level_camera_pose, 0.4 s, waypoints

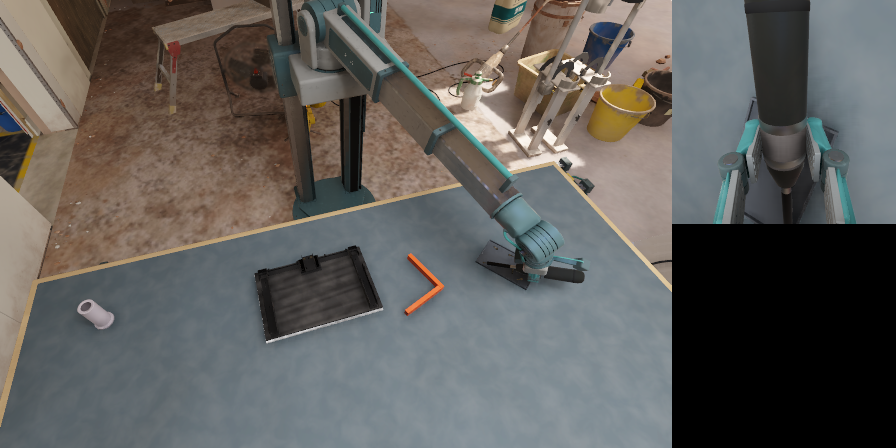R 505 860 496, 38 90 21, -29 33 -90, 34. Base. Camera 909, -2 79 61, 100 3 0
R626715374538590521471533410034 B500500500

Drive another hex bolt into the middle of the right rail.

R627713374536593503465517408000
